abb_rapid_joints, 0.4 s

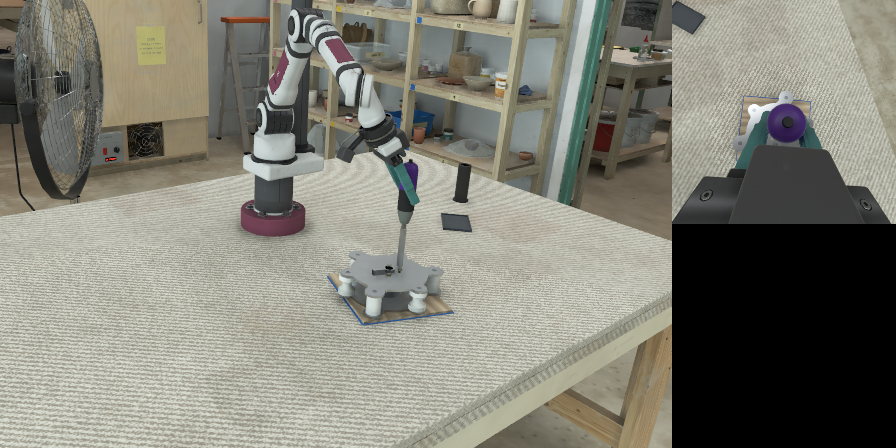R joints 15 32 82 10 79 -121, 479 -2 992, 17 47 -86, 94 -34 0, 34. Camera 1332 -920 1419, -70 60 -37, 63 77 6
MoveAbsJ [14.9,32.1,81.8,10.4,79.3,-120.7], vmax, fine, tool0;
g_MoveTo 34.3;

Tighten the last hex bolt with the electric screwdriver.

MoveAbsJ [14.8,32.9,82.9,11.5,77.4,-121.0], vmax, fine, tool0;
g_MoveTo 19.7;
